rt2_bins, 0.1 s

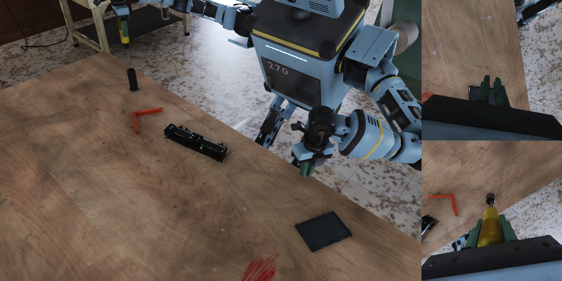R 389 -666 288, 0 -1 -100, -37 -93 0, 35. L 417 276 122, -1 1 -100, -85 53 1, 11. Base. Camera 1111 494 879, -54 -49 -68, -67 74 1

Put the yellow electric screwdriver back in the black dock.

0 128 129 126 128 128 128 197 128 128 128 128 128 128 230 128 128 128
